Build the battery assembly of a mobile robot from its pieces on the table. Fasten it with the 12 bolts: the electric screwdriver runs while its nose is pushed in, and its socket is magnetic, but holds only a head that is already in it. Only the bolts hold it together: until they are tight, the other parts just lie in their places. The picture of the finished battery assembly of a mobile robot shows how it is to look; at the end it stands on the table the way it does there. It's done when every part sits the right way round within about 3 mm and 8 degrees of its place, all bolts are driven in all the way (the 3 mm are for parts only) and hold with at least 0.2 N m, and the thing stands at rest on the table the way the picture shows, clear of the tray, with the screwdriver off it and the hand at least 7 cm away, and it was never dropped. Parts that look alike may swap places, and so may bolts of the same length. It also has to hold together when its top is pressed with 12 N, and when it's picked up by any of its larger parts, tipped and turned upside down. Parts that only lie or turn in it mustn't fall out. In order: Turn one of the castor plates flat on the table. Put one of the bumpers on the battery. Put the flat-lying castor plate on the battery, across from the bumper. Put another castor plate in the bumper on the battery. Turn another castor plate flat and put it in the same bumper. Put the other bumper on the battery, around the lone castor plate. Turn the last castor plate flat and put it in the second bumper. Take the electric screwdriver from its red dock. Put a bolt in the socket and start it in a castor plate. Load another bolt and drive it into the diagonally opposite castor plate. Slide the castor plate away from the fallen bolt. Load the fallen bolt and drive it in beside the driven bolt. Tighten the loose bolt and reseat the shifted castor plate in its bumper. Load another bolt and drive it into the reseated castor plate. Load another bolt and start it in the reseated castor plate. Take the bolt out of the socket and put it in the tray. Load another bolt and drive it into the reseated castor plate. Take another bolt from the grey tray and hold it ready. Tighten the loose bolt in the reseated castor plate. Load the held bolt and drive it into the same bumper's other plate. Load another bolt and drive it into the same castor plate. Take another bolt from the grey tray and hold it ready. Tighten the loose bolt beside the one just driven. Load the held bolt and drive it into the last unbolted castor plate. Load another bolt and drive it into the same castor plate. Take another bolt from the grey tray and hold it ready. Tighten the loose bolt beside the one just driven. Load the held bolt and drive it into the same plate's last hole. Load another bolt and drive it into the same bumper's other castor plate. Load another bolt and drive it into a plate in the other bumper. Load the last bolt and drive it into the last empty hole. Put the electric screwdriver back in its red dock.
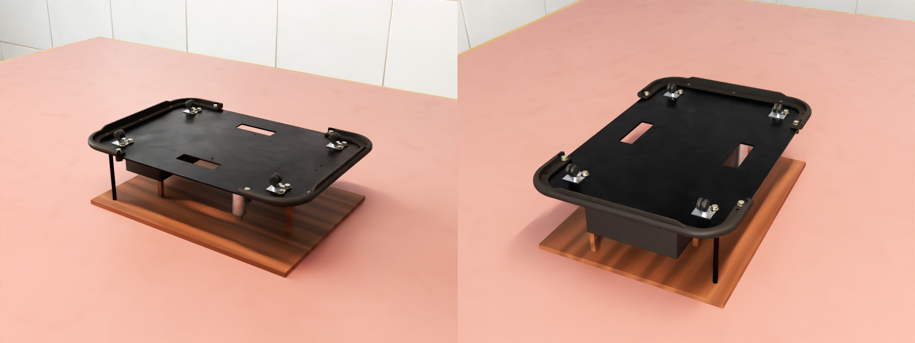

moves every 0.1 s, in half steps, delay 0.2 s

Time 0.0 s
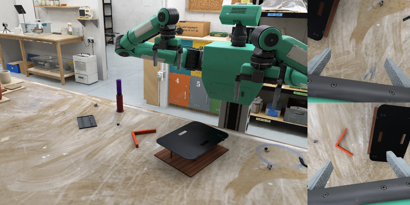C522 R515570528500600500587500450110e461556591 L586581446500600500587500451110e670565453

R502498501 L502498501
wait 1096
R502494501 L502492501
R502482501e500484497 L502482501e497484500
R502466504e498468499 L502468504e498468499
R502454504e498456499 L502454504e498456499
R503446502e500450497 L503446502e497450500
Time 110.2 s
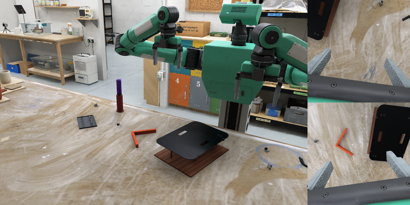C522 R515568527500600500587500450110e461555591 L586578446500600500587500451110e670564453

R502438501e500442497 L502438501e497442500
R502436501e500436497 L502434501e497436500
R502432501e498434496 L500432503e497434498
R503434502e496436495 L500436503e498438496
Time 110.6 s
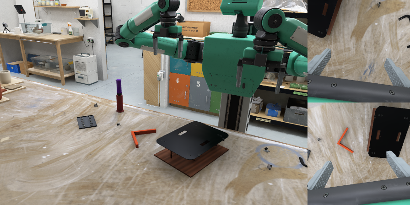C522 R515555528500600500587500450110e461543591 L586566446500600500587500451110e670552453

R502440501e494440495 L502440501e498442496
R500452503e492450494 L503450502e498452493
R502462501e490460493 L502460501e498462493
R502474501e490472493 L502474501
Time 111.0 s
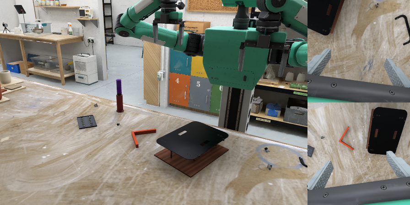C522 R515542528500600500587500450110e462530592 L586552446500600500587500451110e670538454

hold
hold
hold
hold
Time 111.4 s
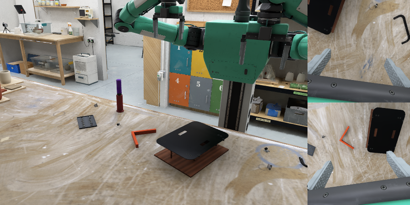C522 R515538528500600500587500450110e462524591 L586548446500600500587500451110e670532453

hold
hold
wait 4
B498492500
B493479500
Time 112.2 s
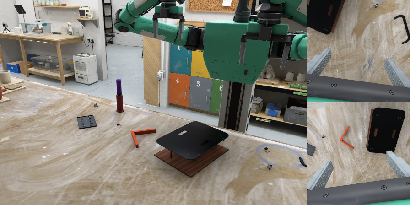C522 R515538528500600500587500450110e462524591 L586548446500600500587500451110e670532453

B488465500
B485455499
B485451498
B486454499
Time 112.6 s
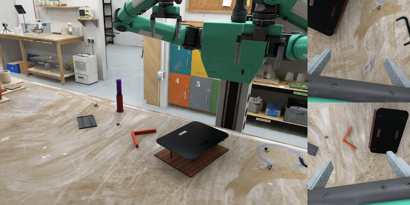C522 R511538533500600501587501450110e456524598 L582549451500600501587501451110e664532460

B488464499
B492478499
hold
hold
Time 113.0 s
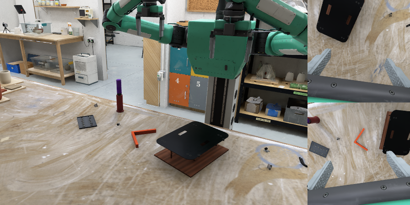C522 R494538550501600500587499450110e442524613 L565548469501600500587499450110e650532475

hold
hold
hold
hold
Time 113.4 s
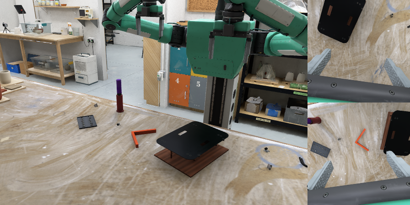C522 R495538550500600500587500450110e441524615 L566548468500600500587500451110e649532476

hold
hold
hold
hold
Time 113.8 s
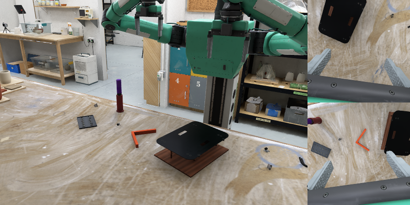C522 R494538551500600500587500450110e441524615 L564548470500600500587500450110e649532476

hold
hold
hold
hold
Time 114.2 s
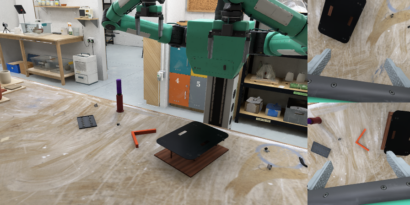C522 R494538551500600500587500450110e441524615 L565548469500600500587500450110e649532476

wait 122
R500502503500504500500 L507502500500496500500
R496508502499510502460e499492512 L511506498500490500460e513492502
R492518501499518502460e499486524 L520514493500482500460e528484506
R489526504498528503460e499484532 L528522489500472500460e540482507
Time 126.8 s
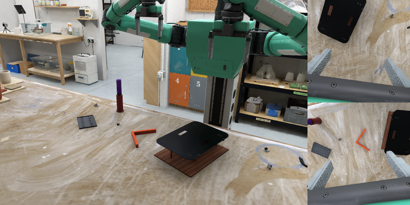C522 R494539551500600500585500448106e441524615 L565549469500600500588500452109e649532476

R484536505498538503460e499484539 L539534484500462500460e550484510
R479544505498546503475e496492539 L545540479500454500468e558480513
R474554505496554505500 L551546475499446502500e559488514
R469558505496558505500 L552548474499442502500
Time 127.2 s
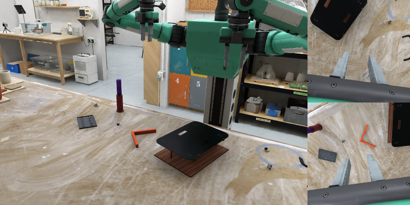C522 R490546551498600499571501429030e441520622 L572555466500600500597500474028e658528478

R469562505496562505500 L557552470500438500500
R472562504496560505500 L560552470500438500500
R472560507498560506500e494516515 L560552470500440500500e549522511
R473558510500562507500 L560552470500440500500
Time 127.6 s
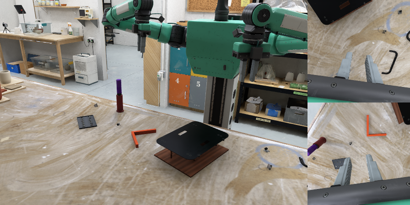C522 R484559552494600499533501406030e439524629 L584566459500600500598500519027e671529480

R471560509500562507500 L558550468500438500500
R470562507500560507500 L557550467500438500500
R470560510500560507500 L557550467500440500500
R473558513501562506500 L560550470500440500500
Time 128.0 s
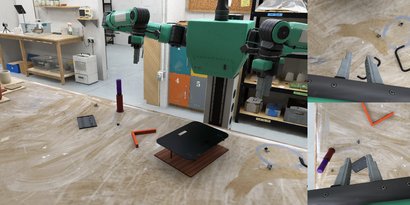C522 R477572553489599502487501401030e437528632 L596578452500600500579500561027e682534483

R472556511501560506500e498514503 L561546471498440499500
R470556507504560505500 L561546471498440499500
R470560507504562505500 L557552470500438500500
R472562507504562505500 L554554470500438500500
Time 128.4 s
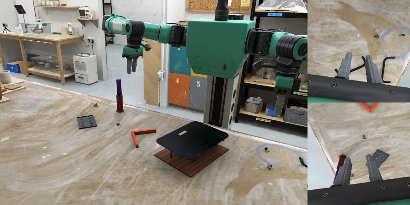C522 R471586555487599509444501417030e437533634 L609589445500600500544500590027e691540487

R471562509504560505500 L559552471500440500500
R473560510503560502500 L562548474498440499500
R474560511503562502500e500518497 L563548472498438499500
R474558511506560502500 L560548472499440502500e520514513
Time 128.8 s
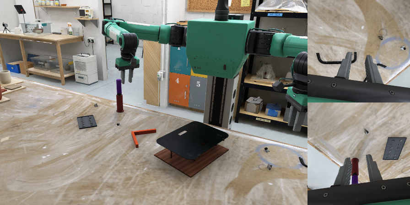C522 R464599556491598518413501451030e436537633 L622601438500600501499499600027e698544490

R475556507506560502500e498520493 L557550473499440502500
R478560506504562501500 L557550473498438499500
R477562508504560501500 L553550472498440499500
R475558507506560499500 L553548469500440500500
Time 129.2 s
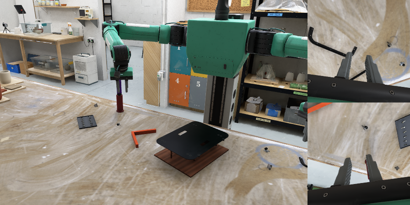C522 R459613558500597525400501496030e435541633 L635612432500600500454500589027e703547494

R476558505506560499500 L557550467500440500500
R477556501504560498500 L558550466500440500500
R477556501504560498500 L558550468498440499500
R479558502504560498500 L560550470498438499500
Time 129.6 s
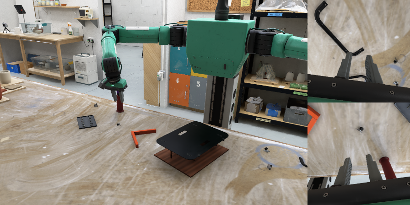C522 R454626559512596526409501541030e435548633 L647623425500600501419500559027e705551495

R482558501502560497500 L556548472498440499500
R480556500502556497500 L552546474498444499500
R480552500502548497500 L547546477500452500500e487510490
R484548501502542497500e501520496 L541544481499460502500
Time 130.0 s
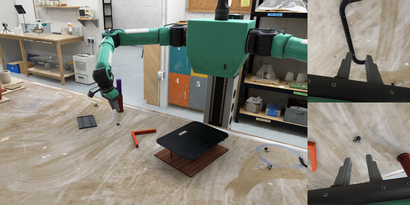C522 R449639558526594520436501577030e435553634 L660635418500600500401500517027e705554495

R489538502501532498500 L531530485497470500500
R493526500500522500500 L522522491498478499500
R499522504501512498500 L512518497500486500500
R500510503500504500500 L504508498500494500500
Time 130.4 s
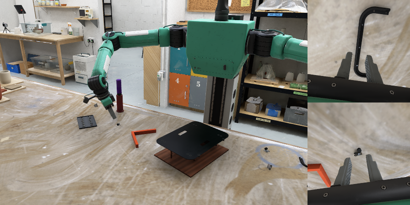C522 R446648558532594514460500592030e435557635 L668643414500600500401500489027e703556494

R500504503
R500500503500500500500 L500500503
R500498503
hold
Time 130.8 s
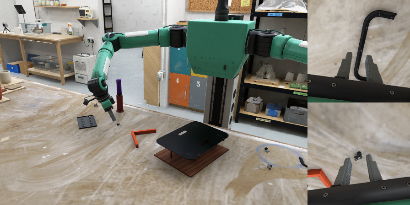C522 R446651558533593513464500593030e435559635 L669645413500600500401500484027e702557493

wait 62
R502504504 L499502502
R504512505500500500490 L497508500500500500490
R506522505 L497518500
R509530504 L497526500
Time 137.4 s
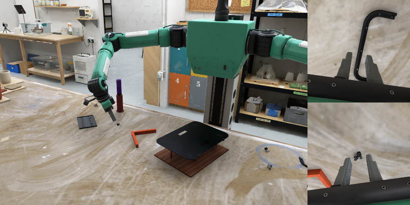C522 R446652558533593513464500593030e435559635 L669646413500600500401500484027e701557493

R511530506 L499534502498500499500
R512526507 L502538501
R511520506 L500536500
R506514502 L497532500
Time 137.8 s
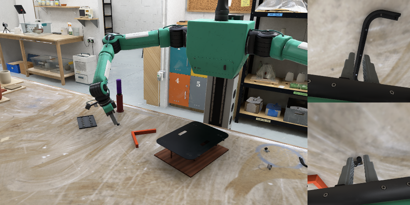C522 R448658559534593513464500593020e436561634 L668653413501600500401501485017e699560492

R503508502 L497524500
R502504504 L499516502
L500508503
L502504501
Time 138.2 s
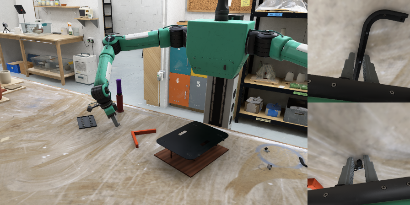C522 R449661559533593513464500593020e436563633 L668660412501600500401501485017e696563491

L502502501
hold
hold
R502500501499500502489
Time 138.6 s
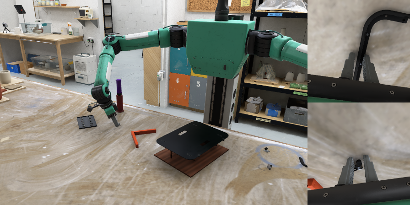C522 R449661560533593513464500593020e436563633 L668661412501600500401501484017e696564490

hold
hold
hold
L499498502500500500489
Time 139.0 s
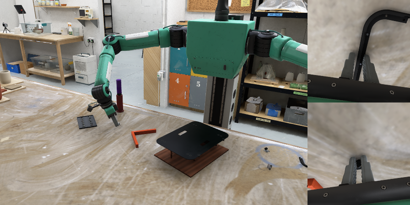C522 R449661560533594513464500593010e436563633 L668661412501600500401501484017e696564490

hold
hold
hold
hold
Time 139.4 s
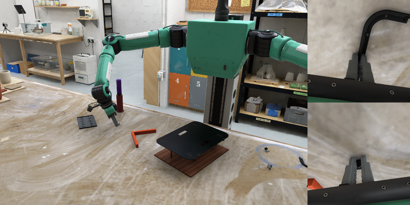C522 R449661560533594513464500593010e436563633 L668661412501600500401501485005e696564490

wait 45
R500496503 L500494503
R500492503 L500490503
R500488503498500503500 L496482505
R502482501496502509500 L495476506
R502480501493506520500 L488468516499498502500
R499484502489508532500 L477462528499496502500
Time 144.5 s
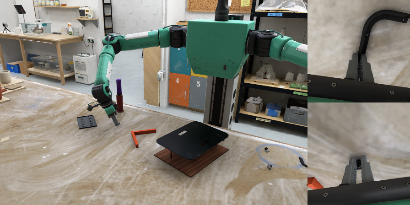C522 R449660560532594512464500593010e436562634 L668660412501600500401501484005e696563491

R500490503488510543500 L465462541500494500500
R502494501485512551500 L453462550500490500500
R502496501483514557500 L442470562502488501500
R499498502483514560500 L432476574502488501500
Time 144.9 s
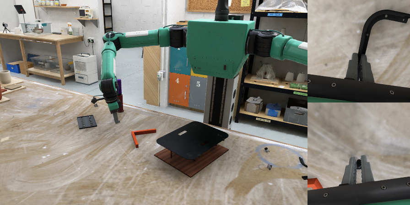C522 R449657560511599504469499595010e435558640 L663653418500600499402500482005e702559493

R499498502488514560500e500510463 L429478582501486498500
R500496503488516560500 L428478581500486500500
R500494503489514562500 L428482581502486501500
R501492506491514563500 L429484586502484501500
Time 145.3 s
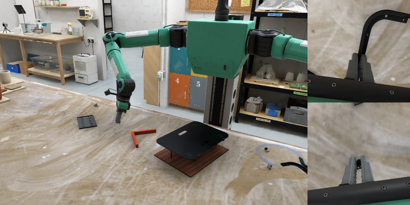C522 R450656560468594494480499598010e435559638 L649647433501600499404500472005e706556497

R502490504492514561500e515542412 L430482585502484501500
R505492504494514558500 L429478582502486501500e485496486
R504498505496514552500e526550417 L426474580502486501500
R504502508498512543500 L422470579501486498500e469498477
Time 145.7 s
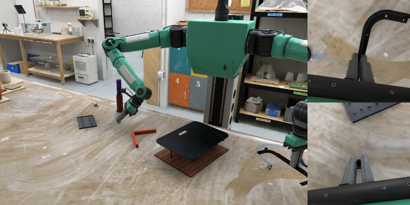C522 R450655561429570493490500600010e437566623 L633644450500600499408500461005e707556497

R504506508500508530500 L422470582501486498500
R504512505500504517500 L425476584502484501500
R502508504498502509500 L426474580502484501500e454500468
R503508502500500503500e504512491 L423476580500486500500
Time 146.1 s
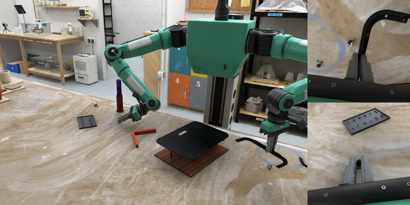C522 R451655561410544499499500600010e443575609 L616638467501600500412500452005e701555493

R502508501 L423476580500486500500
R502506501 L426476580502486501500
R505508504 L429480579502486501500
R505506504 L428478576500486500500
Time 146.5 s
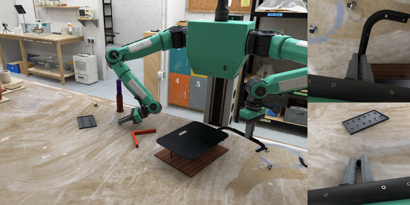C522 R451657561409541499499500600010e444578607 L600633484500600499419500442005e690554486

L435484571500486500500
R500504503 L446488562500488500500
L460494547502492501500
L471500536502494501500
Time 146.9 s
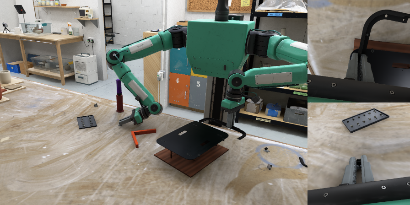C522 R452658561409541499499500600010e444579606 L585629500500600500425500433005e673556479

L482504521
L490506510
hold
L500500503
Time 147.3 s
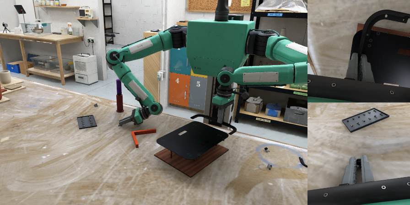C522 R453658561409541499499500600010e444579606 L578629508500600500429500430005e664558477

hold
hold
hold
hold
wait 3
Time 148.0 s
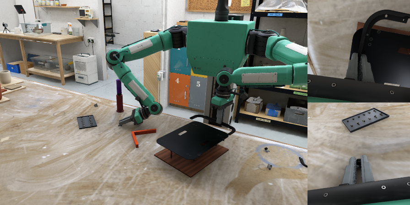C522 R453658561409541499499500600010e444579606 L577630508500600500429500430005e663559477

hold
hold
hold
hold
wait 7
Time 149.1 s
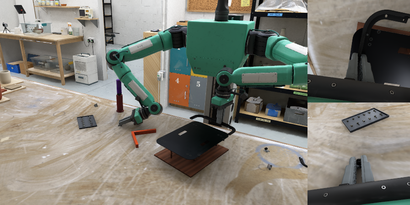C522 R452659561409541499499500600010e444579606 L577630508500600500429500430005e663559477

hold
hold
hold
hold
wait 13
